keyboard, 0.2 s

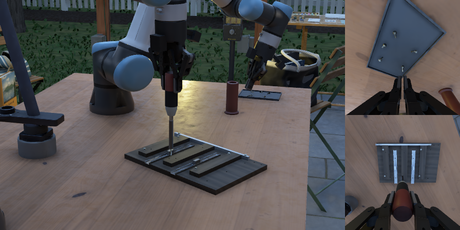R -1 339 1299, 2 100 2, 72 0 -69, 31. L 283 510 1933, -37 93 -9, 24 0 -97, 4. Camera 1324, 0 31 95, 100 0 0

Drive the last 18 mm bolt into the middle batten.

R> a2 f1 s1 x21 L> a1 f4 e1 z3
